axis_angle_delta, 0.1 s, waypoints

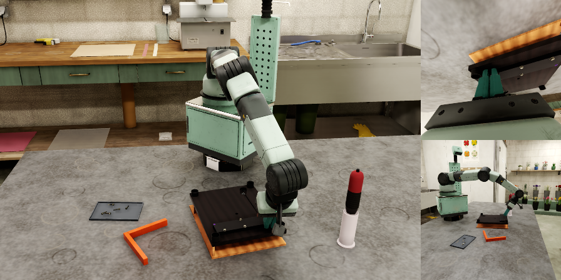R 339 393 74, -33 -35 -88, 70 -72 2, 6. Camera 1141 840 712, -71 -58 -40, -63 78 0

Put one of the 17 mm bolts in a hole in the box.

position: -0.1 0.1 -0.1; rotation: -0.52 -0.82 0.26 0.4; gripper: 0.0
